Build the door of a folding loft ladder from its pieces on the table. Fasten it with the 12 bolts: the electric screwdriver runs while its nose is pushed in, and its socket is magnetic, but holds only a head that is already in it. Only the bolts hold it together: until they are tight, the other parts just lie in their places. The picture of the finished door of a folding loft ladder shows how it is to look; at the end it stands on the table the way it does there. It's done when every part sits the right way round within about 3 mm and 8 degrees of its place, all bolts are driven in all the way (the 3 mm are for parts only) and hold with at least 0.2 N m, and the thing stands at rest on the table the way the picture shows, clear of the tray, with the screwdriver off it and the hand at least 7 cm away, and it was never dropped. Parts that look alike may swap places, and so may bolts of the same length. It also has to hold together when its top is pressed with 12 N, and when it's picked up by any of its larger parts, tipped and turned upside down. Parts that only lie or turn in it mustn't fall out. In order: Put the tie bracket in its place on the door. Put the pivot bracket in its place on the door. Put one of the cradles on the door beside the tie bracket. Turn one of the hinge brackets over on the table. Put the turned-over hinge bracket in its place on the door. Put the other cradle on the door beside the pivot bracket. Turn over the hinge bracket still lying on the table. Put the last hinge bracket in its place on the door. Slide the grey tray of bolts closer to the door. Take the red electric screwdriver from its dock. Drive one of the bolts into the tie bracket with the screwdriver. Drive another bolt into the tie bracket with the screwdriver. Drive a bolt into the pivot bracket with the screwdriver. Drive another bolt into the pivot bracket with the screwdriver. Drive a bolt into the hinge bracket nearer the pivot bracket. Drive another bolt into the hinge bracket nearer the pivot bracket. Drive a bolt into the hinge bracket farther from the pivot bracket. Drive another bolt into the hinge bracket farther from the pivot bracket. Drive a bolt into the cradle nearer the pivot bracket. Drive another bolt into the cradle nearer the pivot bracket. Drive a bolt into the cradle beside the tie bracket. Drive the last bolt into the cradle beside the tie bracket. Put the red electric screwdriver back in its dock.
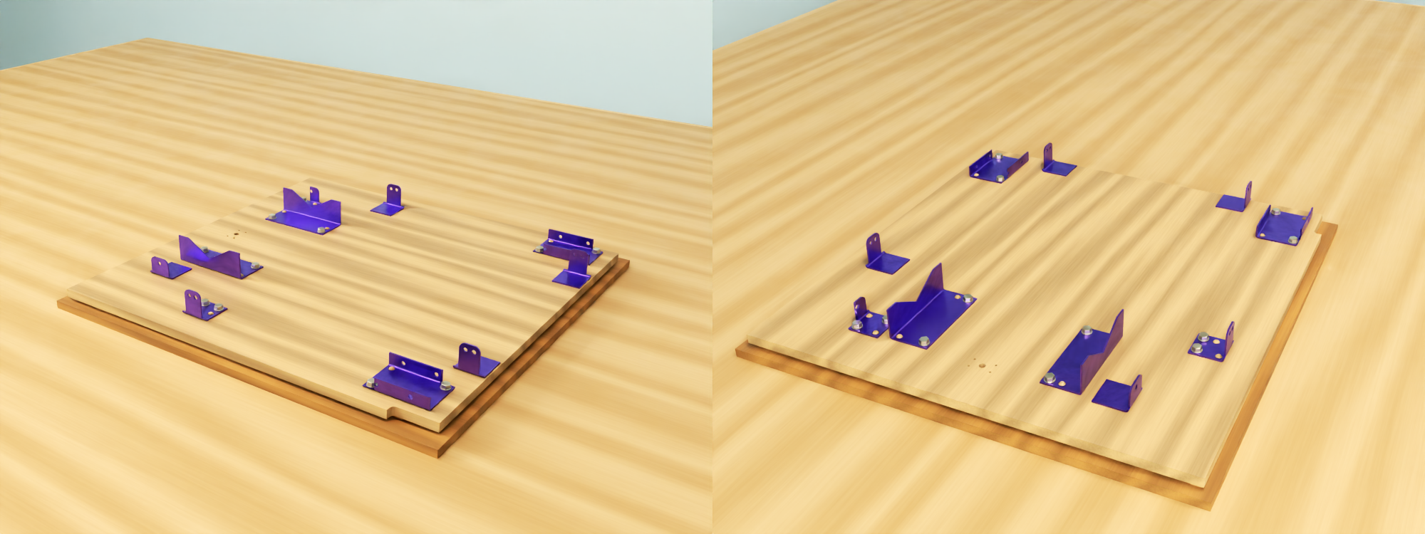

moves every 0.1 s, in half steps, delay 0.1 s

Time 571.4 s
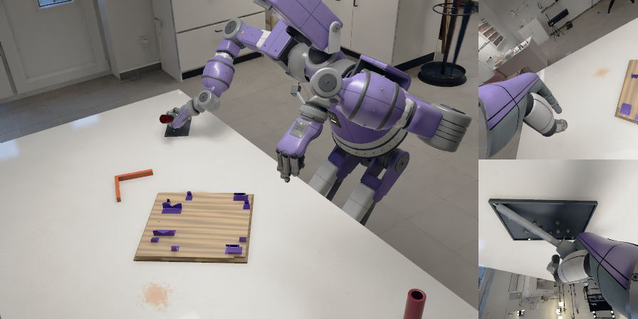C533 R408728687415484550465588468000t535564603i520538567m506538567r491535560e487661714 L519669486500600500567500574005t515468624i515438625m507456574r490459566e606647494

R517490504511524540500
R517490502513524540500r499509493
R517490502511524537500
R515490501510522533500m500507493e469540464
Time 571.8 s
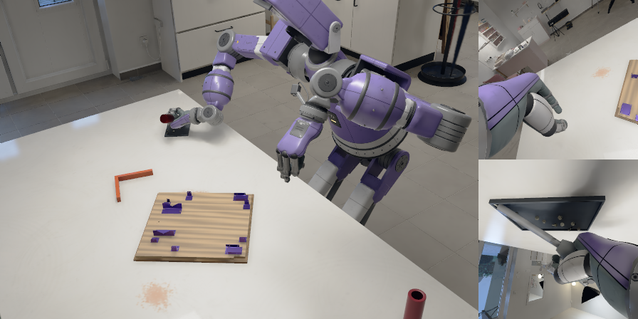C533 R411724688431457559438577484000t535564603i520538567m506538567r491535560e481670708 L519669486500600500567500574005t515468624i515438625m507456574r490459566e606647494

R510488498506516525500
R505488495
R500484490499504504500m499508494
R494478485
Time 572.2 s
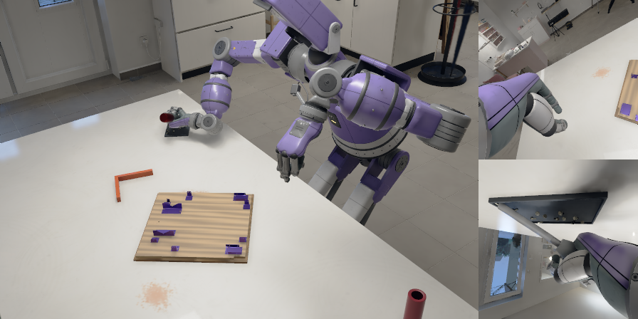C533 R413721688443446562427568493000t535564603i520538567m506537566r491535560e477675703 L519669486500600500567500574005t515468624i515438625m507456574r490459566e606648494

R492472481
R492470483
R495478487
hold
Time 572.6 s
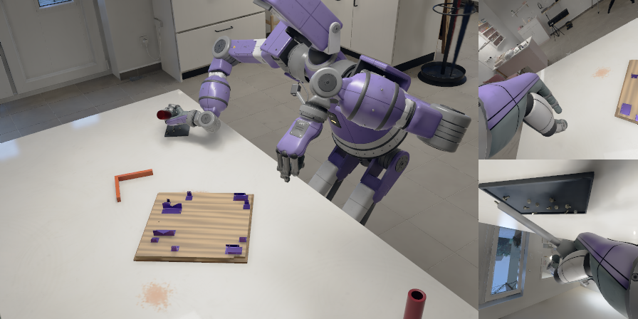C533 R412716684443446562427568493000t535564603i520538567m505537566r491535560e476674703 L519669486500600500567500574005t515468624i515438625m507456574r490459566e606648494

hold
hold
R500498500498500500500
hold
Rm500508494
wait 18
Rr498509494
Ri500506491
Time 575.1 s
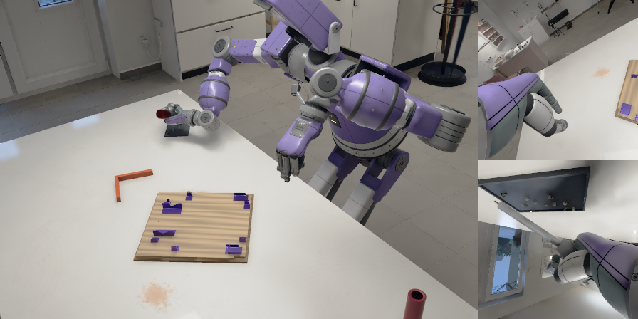C533 R412716684444446562427568493000t535564603i520538567m505537566r491535560e476674703 L519669486500600500567500574005t515468624i515438625m507456574r490459566e606648494

hold
hold
hold
Rr500509494
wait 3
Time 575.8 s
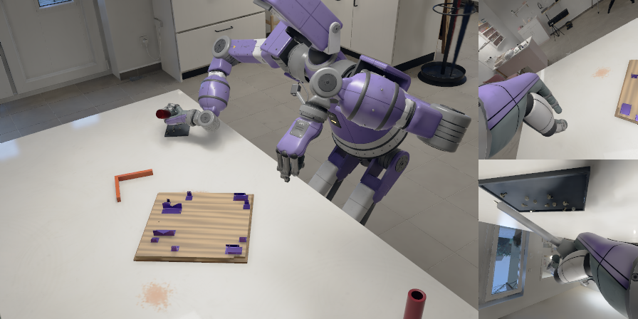C533 R412716684444446562427568493000t535564603i520538567m505537566r490535560e476674703 L519669486500600500567500574005t515468624i515438625m507456574r490459566e606648494

hold
Ri501507491
hold
Rr499509493
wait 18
Rm501508494
hold
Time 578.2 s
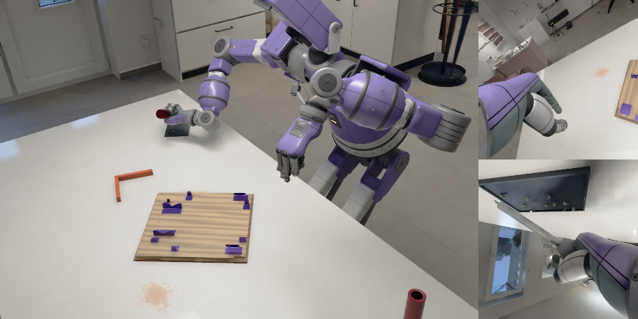C533 R412716684444446562427568493000t535564603i520538567m506537566r490535560e476674703 L519669486500600500567500574005t515468624i515438625m507456574r490459566e606648494

Ri501507492m500508494
hold
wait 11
Rm499508494
Ri500507491
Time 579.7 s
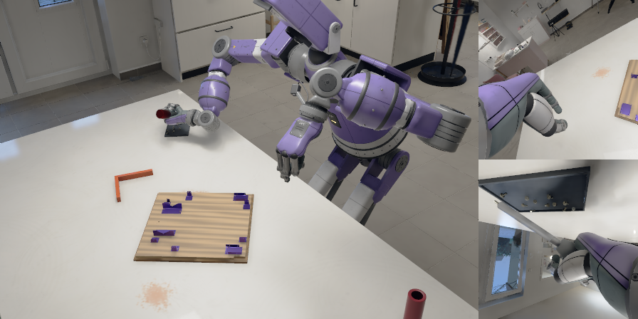C533 R412716684444446562427568493000t535564603i520538567m506537566r490535560e476674703 L519669486500600500567500574005t515468624i515438625m507456574r490459566e606648494

hold
R501496498
R503488487496496501500
R505478470492492502500r500509494
R511468450488486503500
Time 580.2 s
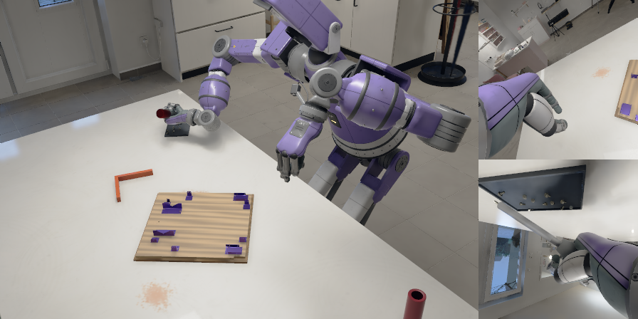C533 R412714682443446562426567490000t535564603i520538567m505537566r490535560e476674703 L519669486500600500567500574005t515468624i515438625m507456574r490459566e606648494

R515462431484482504500
R519456413479476505500
R521456403477474505500
R520456399477472505500r499509493
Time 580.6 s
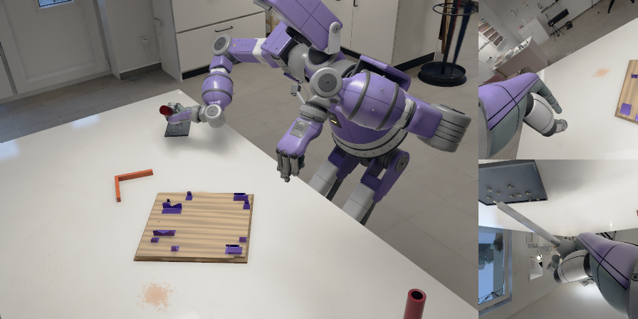C533 R415707667435452560427563472000t535564603i520538567m505538566r491535560e476673703 L519669486500600500567500574005t515468624i515438625m507456574r490459566e606648494

R519460397476472503500m500508493
R518460393474470502500e477506472
R516462392473468500500
R512466394473468498500i501507491
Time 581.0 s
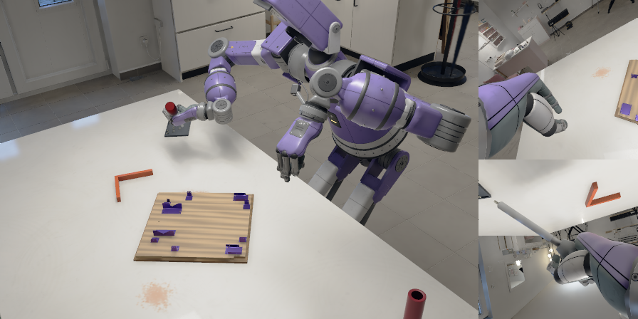C533 R419699644425461553435554447000t535564603i520538567m505537566r491535560e472675699 L519669486500600500567500574005t515468624i515438625m507456574r490459566e606648494

R511472395472468496500m500508494
R506478394472468496500
R503482390472466494500e476508458
R498486392472466492500
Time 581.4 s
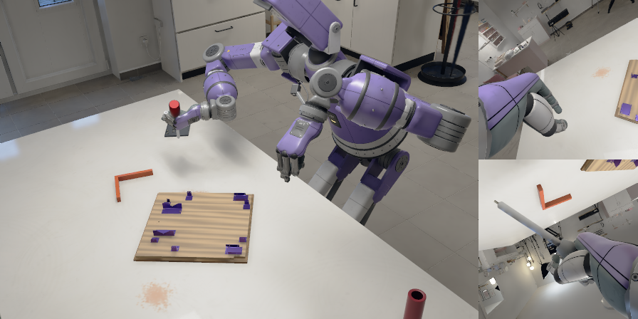C533 R421694622413472541451542424000t535564603i520538567m505537566r491535560e467677691 L519669486500600500567500574005t515468624i515438625m507456574r490459566e606648494

R494490395473466490500
R491496397473466488500
R489500398475466487500
R487504398476468485500e483502461
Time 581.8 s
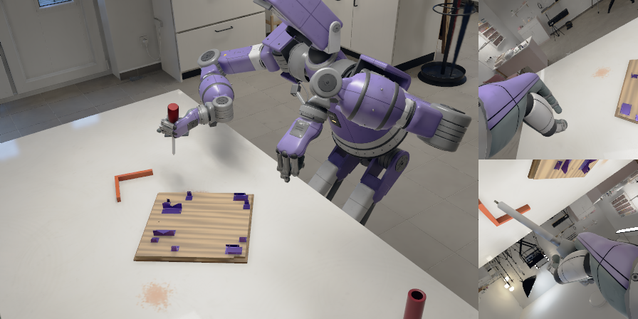C533 R419693599404484523473528408000t535564603i520538567m505537566r491535560e463679682 L519669486500600500567500574005t515468624i515438625m507456574r490459566e606647494

R484508397478468485500
R481510393477468483500
R481516400479468482500
R480520404482470484500
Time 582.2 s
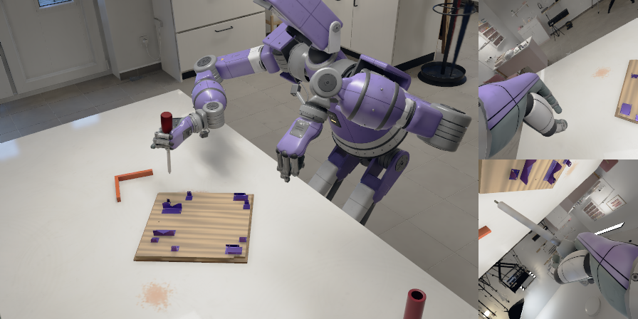C533 R416695576400496503497514401000t535564603i520538567m505537566r491535560e460681673 L519669486500600500567500574005t515468624i515438625m507456574r490459566e606647494

R481526420486476485500e491510461
R488528437489480488500
R492530457492484492500
R495528477r498509494
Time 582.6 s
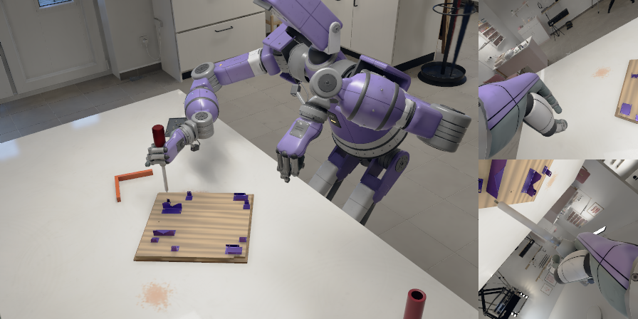C533 R413701559401504487514504401000t535564603i520538567m505537566r491535560e458684664 L519669486500600500567500574005t515468624i515438625m507456574r490459566e606648494

R495522489499496496500
R497514497499498496500
R500508500
hold
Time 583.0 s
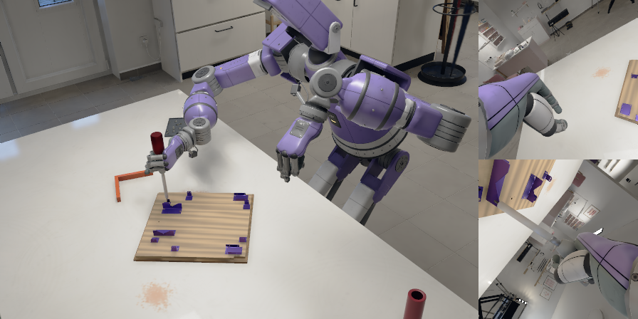C533 R412705557402506484516503401000t535564603i520538567m505537566r490535560e459687662 L519669486500600500567500574005t515468624i515438625m507456574r490459566e606648494

R500500500
Rr500509493
R500498500501500498500
hold
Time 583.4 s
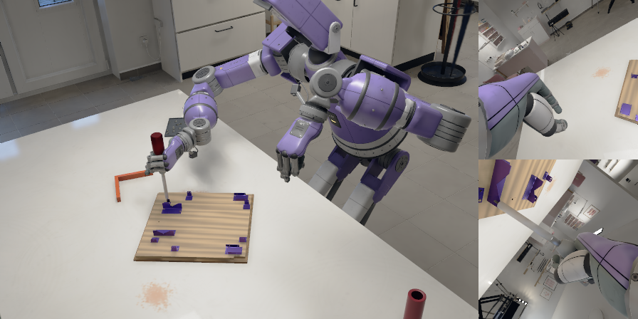C533 R412705557402506484516503401000t535564603i520538567m505537566r490535560e459687662 L519669486500600500567500574005t515468624i515438625m507456574r490459566e606648494

hold
hold
Ri501507492
hold
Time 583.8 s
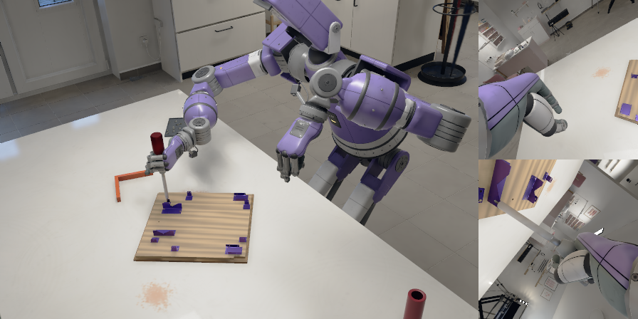C533 R412705557402507484516503401000t535564603i520538567m505537566r491535560e459687662 L519669486500600500567500574005t515468624i515438625m507456574r490459566e606648494

hold
hold
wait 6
Ri500507491r498509494
hold
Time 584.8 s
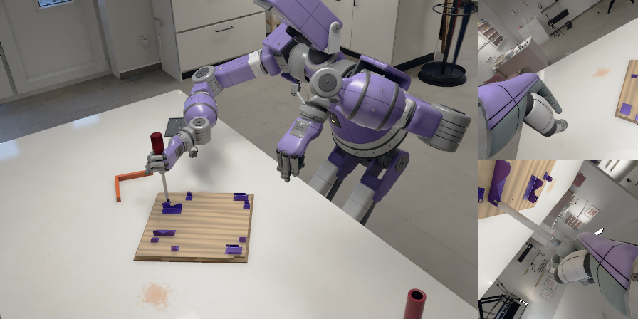C533 R412705557402507484516503401000t535564603i520538567m505537566r491535560e459687662 L519669486500600500567500574005t515468624i515438625m507456574r490459566e606648494

hold
hold
hold
hold
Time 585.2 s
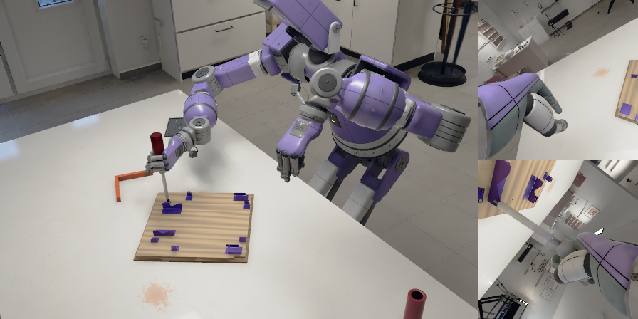C533 R412705557402507484516503401000t535564603i520538567m505537566r490535560e459687662 L519669486500600500567500574005t515468624i515438625m507456574r490459566e606648494

Rr500509493
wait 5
Ri501507491
hold
R500502500
R502508500
R501514498
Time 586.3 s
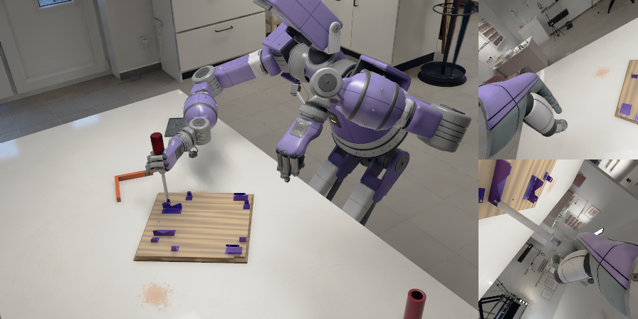C533 R412705557402507484516503401000t535564603i520538567m505537566r491535560e459687662 L519669486500600500567500574005t515468624i515438625m507456574r490459566e606648494

R501518498500500500500
R501518498
R502514500
R500506500
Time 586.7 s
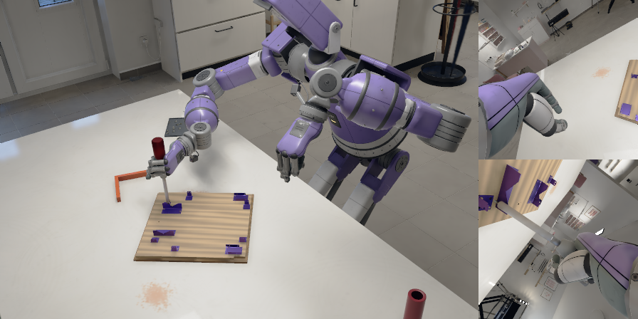C533 R412709556402506484516503401000t535564603i520538567m505537566r491535560e459690661 L519669486500600500567500574005t515468624i515438625m507456574r490459566e606648494

R500504500
R500502500
R500502500
R500504500
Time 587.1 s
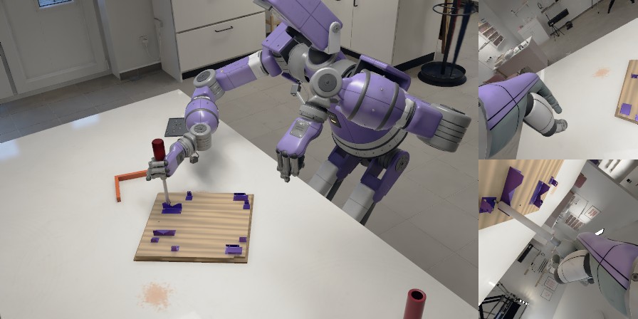C533 R412710556402506484516503401000t535564603i520538567m505537566r491535560e460690661 L519669486500600500567500574005t515468624i515438625m507456574r490459566e606648494

R500504502
R500502502
hold
Rr498509494
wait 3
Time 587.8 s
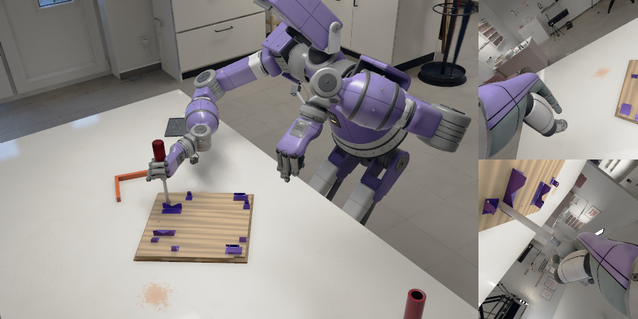C533 R412711556401506484516503401000t535564603i520538567m505537566r490535560e460691661 L519669486500600500567500574005t515468624i515438625m507456574r490459566e606648494

Rr499509493
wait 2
R500500500
R500508500r500509493
R502516500
R502520500502500500500
R500524500
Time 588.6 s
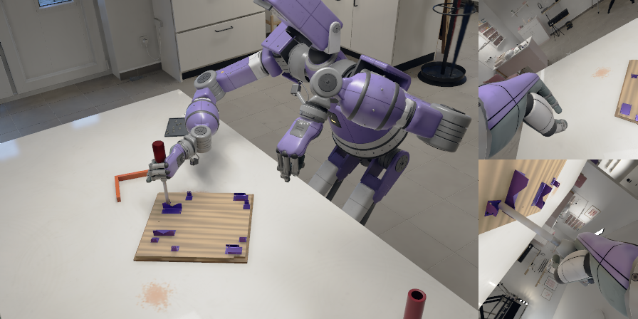C533 R412712556401506484516503401000t535564603i520538567m505537566r491535560e460692661 L519669486500600500567500574005t515468624i515438625m507456574r490459566e606647494

R500518500
Rr499509494
R502514501
hold
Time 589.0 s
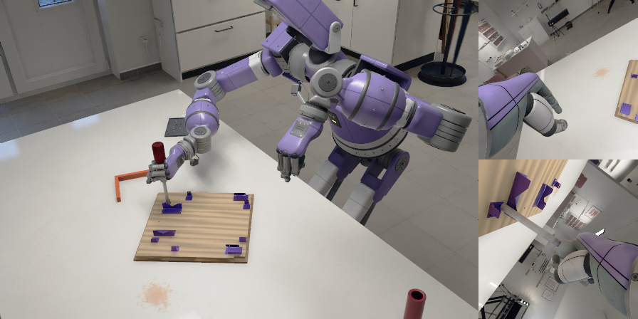C533 R412713556402507484516503401000t535564603i520538567m505537566r490535560e460692661 L519669486500600500567500574005t515468624i515438625m507456574r490459566e606648494

hold
hold
hold
hold
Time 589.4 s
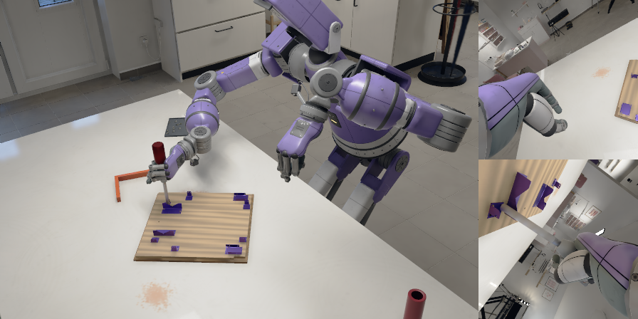C533 R412713556402507484516503401000t535564603i520538567m505537566r490535560e460692661 L519669486500600500567500574005t515468624i515438625m507456574r490459566e606648494

R502514501
hold
hold
hold
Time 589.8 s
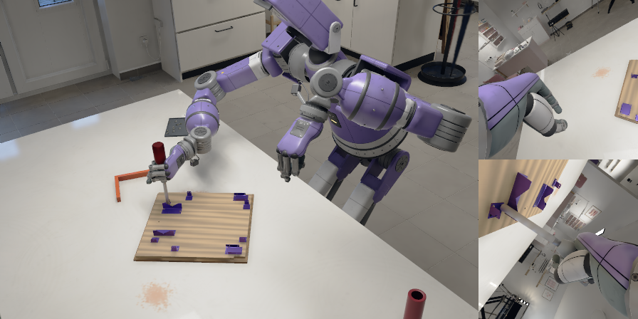C533 R412713556402507484516503401000t535564603i520538567m505537566r490535560e460692661 L519669486500600500567500574005t515468624i515438625m507456574r490459566e606648494

R502514501
hold
hold
R502514500
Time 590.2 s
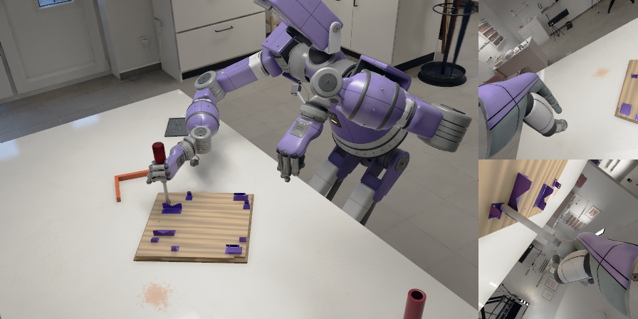C533 R412713556402507484516503401000t535564603i520538567m505537566r490535560e460692661 L519669486500600500567500574005t515468624i515438625m507456574r490459566e606648494

hold
R502514501
hold
R502514501
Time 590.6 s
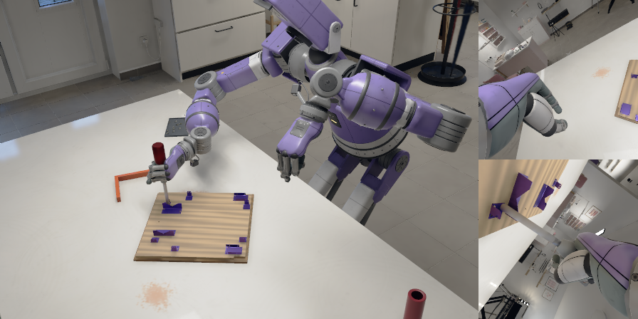C533 R412713556402507484516503401000t535564603i520538567m505537566r490535560e460692661 L519669486500600500567500574005t515468624i515438625m507456574r490459566e606648494

hold
hold
R502514501
hold
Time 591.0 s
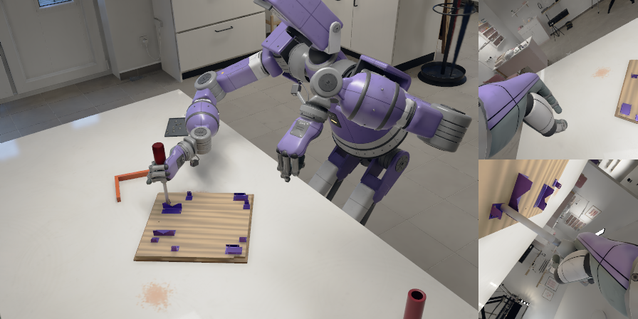C533 R412713556402507484516503401000t535564603i520538567m505537566r490535560e460692661 L519669486500600500567500574005t515468624i515438625m507456574r490459566e606648494

R502516501
hold
hold
hold
